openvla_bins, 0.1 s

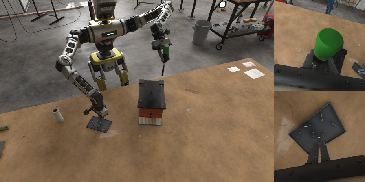R -237 188 1119, 0 71 71, -76 -46 46, 8. L 176 -199 1021, 25 96 -10, -95 22 -23, 29. Base. Camera 960, 0 -71 -71

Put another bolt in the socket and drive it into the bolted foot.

128 131 130 128 128 128 20 128 132 132 128 128 128 0 128 128 128
